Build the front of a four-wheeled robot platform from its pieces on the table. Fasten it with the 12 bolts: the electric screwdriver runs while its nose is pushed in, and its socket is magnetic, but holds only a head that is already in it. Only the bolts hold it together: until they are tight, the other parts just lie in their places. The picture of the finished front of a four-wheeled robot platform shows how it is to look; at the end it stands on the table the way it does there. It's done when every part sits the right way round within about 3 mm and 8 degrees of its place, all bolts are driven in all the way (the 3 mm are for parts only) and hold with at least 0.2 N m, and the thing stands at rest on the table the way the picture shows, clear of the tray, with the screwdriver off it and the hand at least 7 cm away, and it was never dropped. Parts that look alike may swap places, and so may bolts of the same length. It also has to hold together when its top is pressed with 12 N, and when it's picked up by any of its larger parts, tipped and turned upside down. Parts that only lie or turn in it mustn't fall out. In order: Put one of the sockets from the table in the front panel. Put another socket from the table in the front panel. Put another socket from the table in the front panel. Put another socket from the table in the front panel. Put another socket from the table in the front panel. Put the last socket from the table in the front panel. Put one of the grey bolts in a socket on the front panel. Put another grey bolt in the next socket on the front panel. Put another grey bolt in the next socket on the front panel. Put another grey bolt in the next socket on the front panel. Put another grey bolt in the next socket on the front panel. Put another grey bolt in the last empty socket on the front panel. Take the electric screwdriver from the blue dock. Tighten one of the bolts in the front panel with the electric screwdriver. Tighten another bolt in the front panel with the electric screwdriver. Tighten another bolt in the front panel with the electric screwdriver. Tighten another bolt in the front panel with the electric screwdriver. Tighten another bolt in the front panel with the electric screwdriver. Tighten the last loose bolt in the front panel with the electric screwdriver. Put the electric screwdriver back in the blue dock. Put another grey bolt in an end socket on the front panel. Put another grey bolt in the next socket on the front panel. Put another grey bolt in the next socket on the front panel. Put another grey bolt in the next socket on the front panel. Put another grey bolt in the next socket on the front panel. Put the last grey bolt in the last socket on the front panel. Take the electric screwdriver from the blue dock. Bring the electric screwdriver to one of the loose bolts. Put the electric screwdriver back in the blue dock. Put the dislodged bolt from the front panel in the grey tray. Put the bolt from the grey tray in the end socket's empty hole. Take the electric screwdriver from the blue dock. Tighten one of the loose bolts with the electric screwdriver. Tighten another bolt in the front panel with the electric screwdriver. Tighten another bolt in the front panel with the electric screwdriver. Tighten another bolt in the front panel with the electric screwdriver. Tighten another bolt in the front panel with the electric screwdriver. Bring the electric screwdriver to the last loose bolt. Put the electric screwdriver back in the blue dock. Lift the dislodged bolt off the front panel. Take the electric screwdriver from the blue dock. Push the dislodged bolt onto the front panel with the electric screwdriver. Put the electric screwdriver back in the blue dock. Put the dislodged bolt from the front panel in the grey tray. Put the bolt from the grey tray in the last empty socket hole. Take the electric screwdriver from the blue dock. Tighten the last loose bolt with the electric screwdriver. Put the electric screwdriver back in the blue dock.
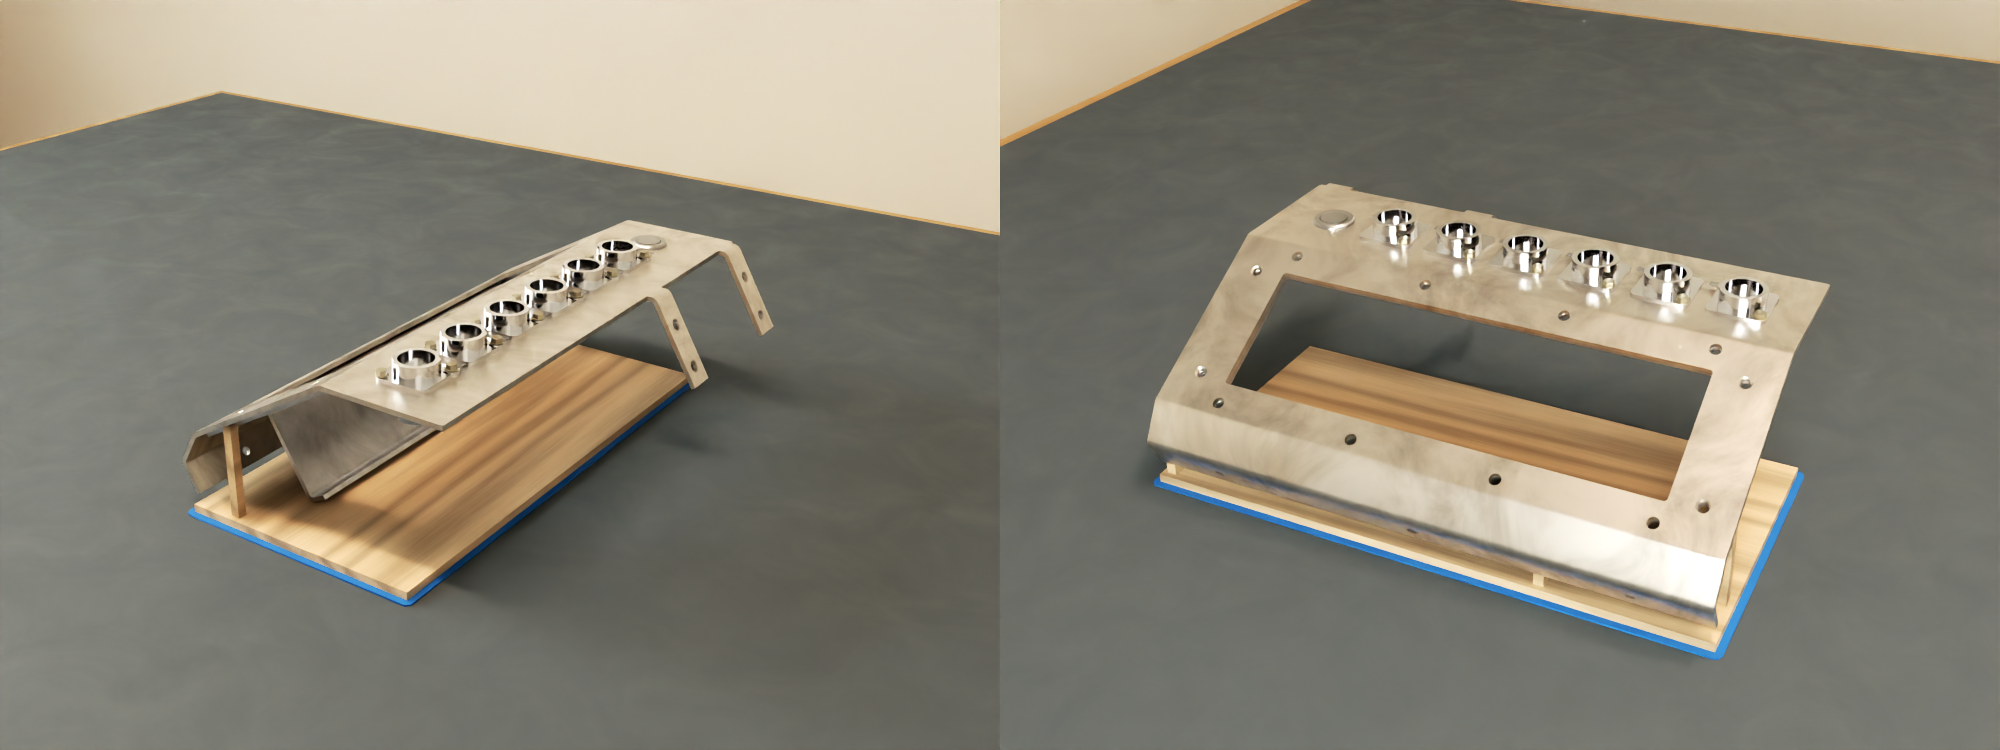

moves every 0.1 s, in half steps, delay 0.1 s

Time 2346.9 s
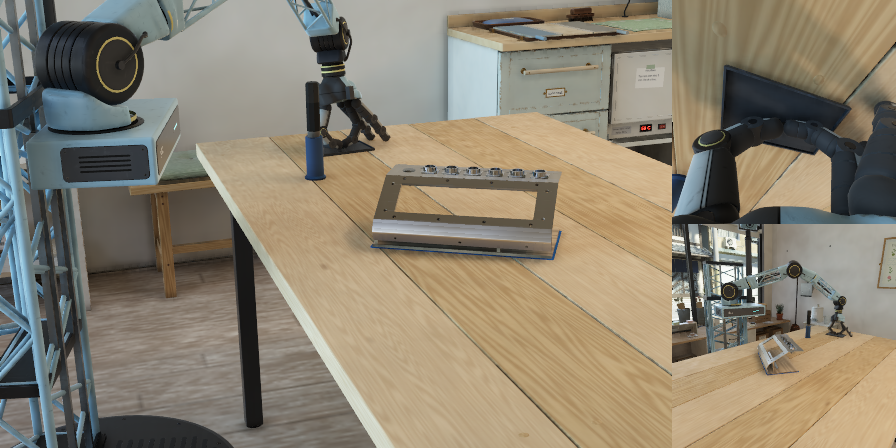C517 R502640854508599491580499560000t500487658i530618663m500510660r470617664e461513766

hold
R501498498i500497502r500499500
R501490498503504503500
R502482494513510506500
R507478485532522511500
R511482475547532513500
